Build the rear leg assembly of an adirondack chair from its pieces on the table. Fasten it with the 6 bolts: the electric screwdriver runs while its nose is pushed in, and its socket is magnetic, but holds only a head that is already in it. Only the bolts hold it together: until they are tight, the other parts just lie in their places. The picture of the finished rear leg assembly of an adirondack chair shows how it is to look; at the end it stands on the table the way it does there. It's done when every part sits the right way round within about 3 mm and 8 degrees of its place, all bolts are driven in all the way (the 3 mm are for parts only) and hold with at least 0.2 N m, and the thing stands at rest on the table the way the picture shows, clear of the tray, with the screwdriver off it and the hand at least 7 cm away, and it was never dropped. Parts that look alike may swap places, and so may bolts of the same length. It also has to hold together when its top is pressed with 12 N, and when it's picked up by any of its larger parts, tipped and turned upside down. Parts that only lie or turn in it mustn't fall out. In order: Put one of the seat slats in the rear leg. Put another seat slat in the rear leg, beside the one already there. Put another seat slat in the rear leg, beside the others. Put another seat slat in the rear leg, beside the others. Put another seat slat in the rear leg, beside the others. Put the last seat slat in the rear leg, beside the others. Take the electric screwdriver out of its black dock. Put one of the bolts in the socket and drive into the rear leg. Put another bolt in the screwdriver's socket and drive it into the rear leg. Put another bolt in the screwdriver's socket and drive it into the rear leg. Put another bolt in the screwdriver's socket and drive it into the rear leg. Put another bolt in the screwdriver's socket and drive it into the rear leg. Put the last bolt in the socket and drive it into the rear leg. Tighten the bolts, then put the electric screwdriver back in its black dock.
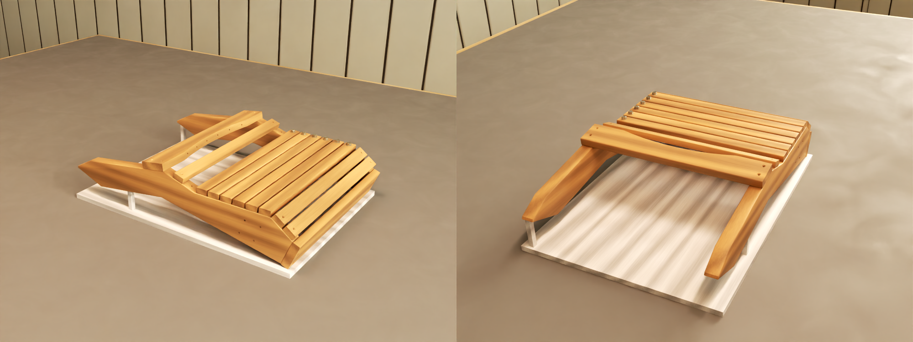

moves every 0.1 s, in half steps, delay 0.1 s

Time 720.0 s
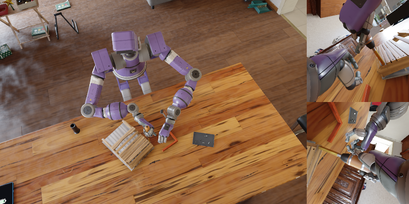C557 R464858401490534406599506492000t564597579i521534579m505528562r489528556e370839448 L486882408481589459537545581002t518466607i518440608m507457574r490460566e544837509

hold
hold
hold
hold
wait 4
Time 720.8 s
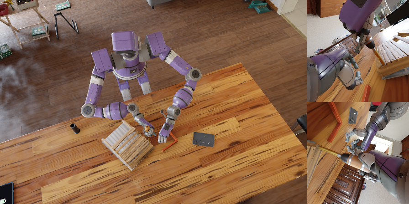C557 R464857401490533406599506492000t564597579i521534579m505528562r489528556e370839448 L486882408481589459537545581002t518466607i518440608m507457574r490460566e544837509

hold
hold
hold
hold
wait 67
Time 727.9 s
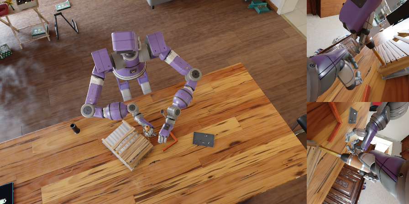C557 R464857401490533406599506492000t564597579i521534579m505528562r489528556e370839448 L486882408481589459537545581002t518466607i518440608m507457574r490460566e544837509

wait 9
R500500500
R501500501
hold
R503500503
hold
hold
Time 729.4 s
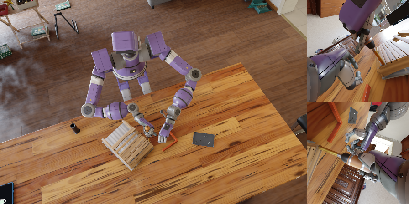C557 R464857401490533406599506492000t564597579i521534579m505528562r489528555e371839448 L486882408481589459537545581002t518466607i518440608m507457574r490460566e544837509

Ri500500493
hold
hold
hold
hold
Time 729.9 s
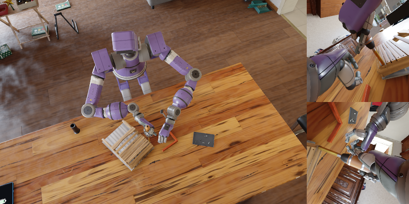C557 R464857401490533406599506492000t564597579i521534579m505528562r489528555e371839448 L486882408481589459537545581002t518466607i518440608m507457574r490460566e544837509

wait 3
R500498500
R500496500
R500492500
R500490500
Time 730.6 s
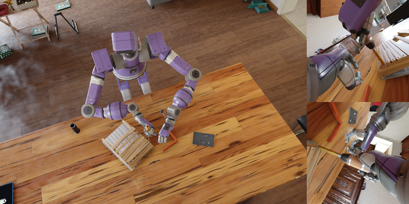C557 R464857401490533406599506492000t564597579i521534579m505528562r489528555e371839448 L486882408481589459537545581002t518466607i518440608m507457574r490460566e544837509

R499490499
R499492499
R500492500
R500496500
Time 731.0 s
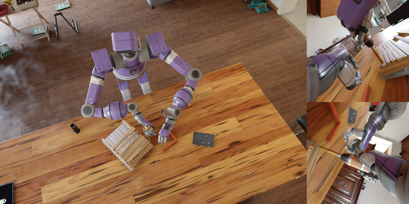C557 R464856401490533406599506492000t564597579i521534579m505528562r489528555e371838447 L486882408481589459537545581002t518466607i518440608m507457574r490460566e544837509

hold
hold
hold
hold
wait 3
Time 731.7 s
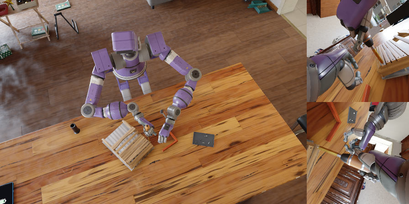C557 R464855401490533406599506492000t564597579i521534579m505528562r489528555e371838447 L486882408481589459537545581002t518466607i518440608m507457574r490460566e544837509

hold
hold
hold
hold
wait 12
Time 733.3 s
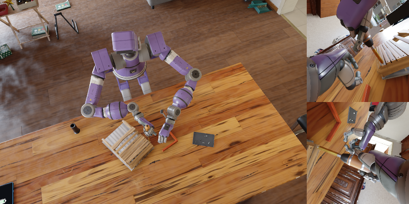C557 R464855401490533406599506492000t564597579i521534579m505528562r489528555e371838447 L486882408481589459537545581002t518466607i518440608m507457574r490460566e544837509

hold
hold
hold
hold
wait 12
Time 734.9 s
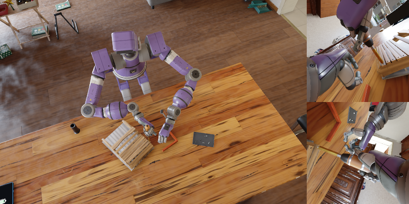C557 R464855401490533406599506492000t564597579i521534579m505528562r489528555e371838447 L486882408481589459537545581002t518466607i518440608m507457574r490460566e544837509

hold
hold
hold
hold
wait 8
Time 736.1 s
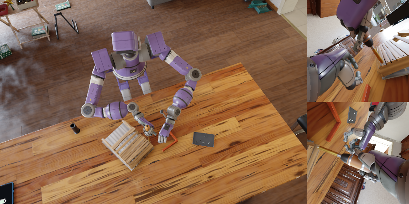C557 R464855401490533406599506492000t564597579i521534579m505528562r489528555e371838447 L486882408481589459537545581002t518466607i518440608m507457574r490460566e544837509

hold
hold
hold
hold
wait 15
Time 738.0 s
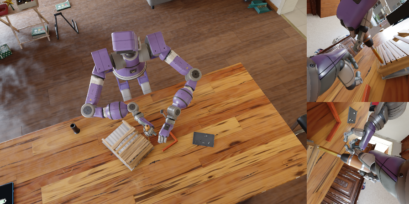C557 R464855401490533406599506492000t564597579i521534579m505528562r489528555e371838447 L486882408481589459537545581002t518466607i518440608m507457574r490460566e544837509

hold
hold
hold
hold
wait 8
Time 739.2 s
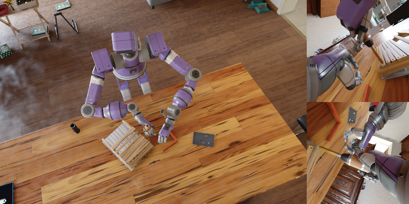C557 R464855401490533406599506492000t564597579i521534579m505528562r489528555e371838447 L486882408481589459537545581002t518466607i518440608m507457574r490460566e544837509

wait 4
R501498501
R504498504499500501500
R507498507496500504500
R508498509495500507500
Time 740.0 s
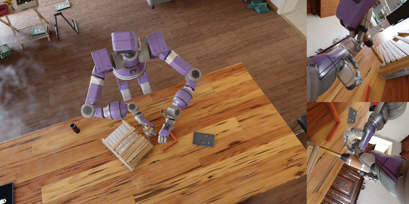C557 R464855401490532406599506492000t564597579i521534579m505528562r489528555e371839447 L486882408481589459537545581002t518466607i518440608m507457574r490460566e544837509

R508498509497500505500
R507498507496500504500
R505498509496500504500
R505498509497500505500
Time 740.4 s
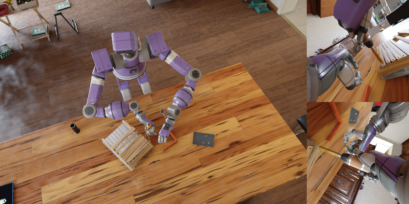C557 R466855403489528405599510492000t564597579i521534579m505528562r489528555e373839447 L486882408481589459537545581002t518466607i518440608m507457574r490460566e544837509

R505498506497500505500
hold
R501498501
hold
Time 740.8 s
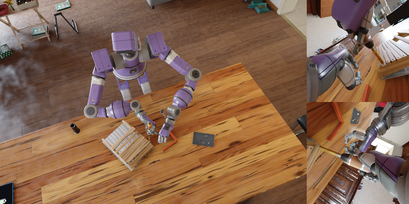C557 R467855404488525404599513491000t564597579i521534579m505528562r489528555e375840447 L486882408481589459537545581002t518466607i518440608m507457574r490460566e544837509

hold
hold
hold
hold
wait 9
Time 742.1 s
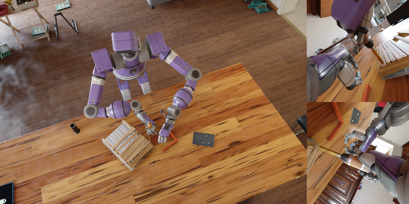C557 R467855404488525404599513491000t564597579i521534579m505528562r489528555e375840447 L486882408481589459537545581002t518466607i518440608m507457574r490460566e544837509

hold
hold
hold
hold
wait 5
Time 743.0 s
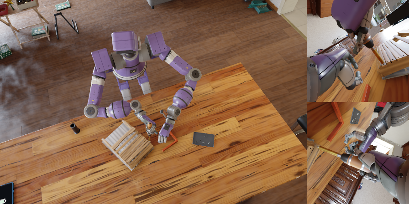C557 R467855404488525404599513491000t564597579i521534579m505528562r489528555e375840447 L486882408481589459537545581002t518466607i518440608m507457574r490460566e544837509

hold
hold
hold
hold
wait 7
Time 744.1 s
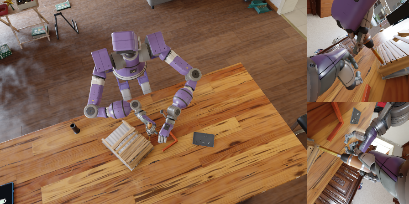C557 R467855404488525404599513491000t564597579i521534579m505528562r489528555e375840447 L486882408481589459537545581002t518466607i518440608m507457574r490460566e544837509

hold
hold
hold
hold
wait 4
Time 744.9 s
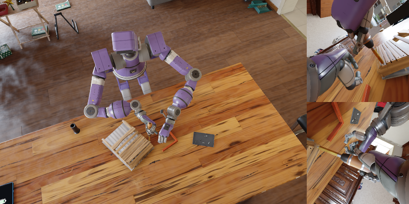C557 R467855404488525404599513491000t564597579i521534579m505528562r489528555e375840447 L486882408481589459537545581002t518466607i518440608m507457574r490460566e544837509

hold
hold
hold
hold
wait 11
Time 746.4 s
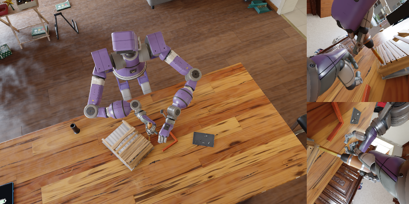C557 R467855404488525404599513491000t564597579i521534579m505528562r489528555e375840447 L486882408481589459537545581002t518466607i518440608m507457574r490460566e544837509

hold
hold
hold
hold
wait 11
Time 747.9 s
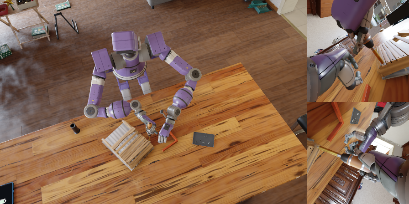C557 R467855404488525404599513491000t564597579i521534579m505528562r489528555e375840447 L486882408481589459537545581002t518466607i518440608m507457574r490460566e544837509

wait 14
R501500501500500500500
R501500501499500501500
R503502503
R503502503499500501500
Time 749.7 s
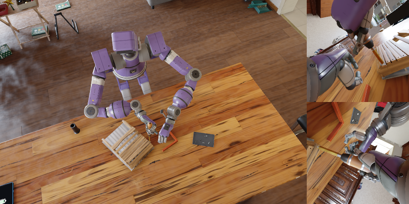C557 R467855404488524404599513491000t564597579i521534579m505528562r489528555e375840447 L486882408481589459537545581002t518466607i518440608m507457574r490460566e544837509

R501502501499500501500
R501500501499500501500
R501500501500500503500
hold
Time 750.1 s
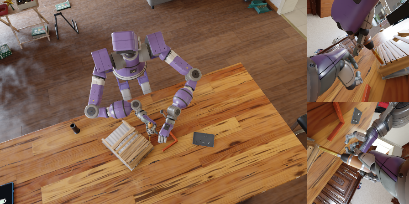C557 R467855405488523403599514491000t564597579i521534579m505528562r489528555e376840447 L486882408481589459537545581002t518466607i518440608m507457574r490460566e544837509

hold
R499498499500500500500
hold
hold
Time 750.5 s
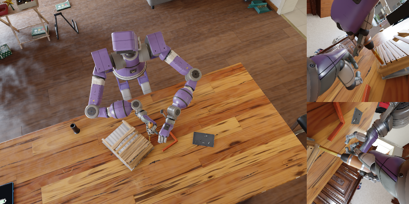C557 R468855405488523403599515491000t564597579i521534579m505528562r489528555e376840447 L486882408481589459537545581002t518466607i518440608m507457574r490460566e544837509

hold
hold
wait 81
R500500503499500501500
R502498506497500503500
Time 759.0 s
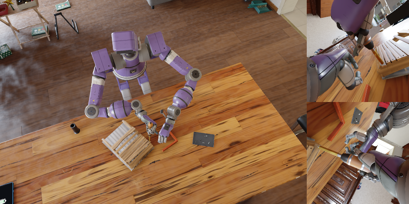C557 R467855405488523403599515491000t564597579i521534579m505528562r489528555e376840447 L486882408481589459537545581002t518466607i518440608m507457574r490460566e544837509

R505498506496500504500
R505498506495500507500e509494495
R505498506495500507500
R507498507496500504500
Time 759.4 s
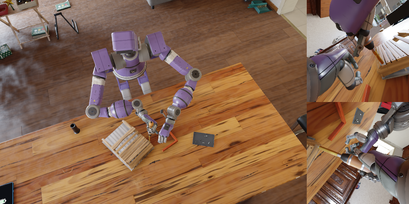C557 R468855406487519403598518490000t564597579i521534579m505528562r489528555e378840446 L486881408481589459537545581002t518466607i518440608m507457574r490460566e544837509

R505498506497500503500
hold
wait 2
R501500501
hold
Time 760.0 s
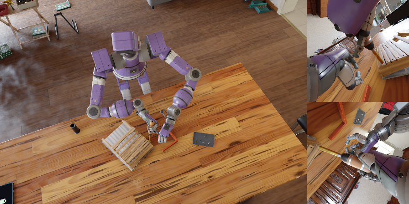C557 R469854407487516402598519490000t564597579i521534579m505528562r489528555e379840446 L486882408481589459537545581002t518466607i518440608m507457574r490460566e544837509

hold
hold
hold
hold
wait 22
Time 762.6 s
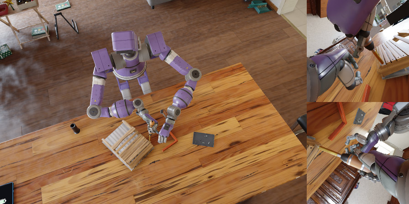C557 R469855407487516402598519490000t564597579i521534579m505528562r489528555e379841446 L486882408481589459537545581002t518466607i518440608m507457574r490460566e544837509

hold
hold
hold
hold
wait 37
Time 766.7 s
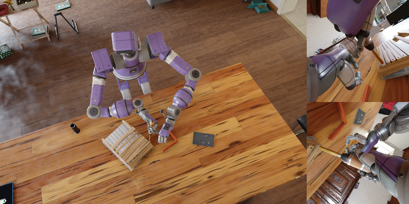C557 R469854407487516402598519490000t564597579i521534579m505528562r489528555e379841446 L486882408481589459537545581002t518466607i518440608m507457574r490460566e544837509

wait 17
R499500499
hold
hold
hold
R499500499
hold
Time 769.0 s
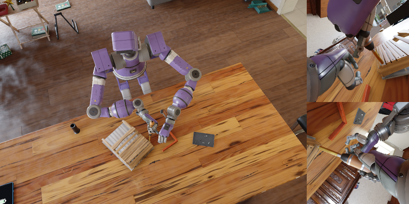C557 R469855407487516402598519490000t564597579i521534579m505528562r489528555e379840446 L486882408481589459537545581002t518466607i518440608m507457574r490460566e544837509

hold
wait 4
R500502500
hold
R500504500
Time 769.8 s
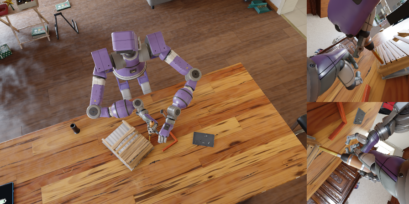C557 R469855407487517402598519490000t564597579i521533579m505528562r489528555e379840446 L486882408481589459537545581002t518466607i518440608m507457574r490460566e544837509

hold
hold
Ri501500493
hold
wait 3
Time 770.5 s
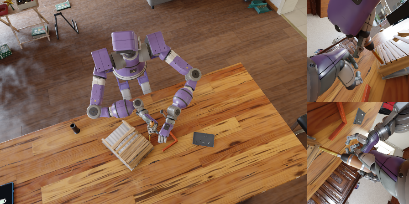C557 R469855407487517402598519490000t564596579i521533578m505528562r489528555e379841446 L486882408481589459537545581002t518466607i518440608m507457574r490460566e544837509

hold
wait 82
R500502500499500501500
hold
R500502500497500503500
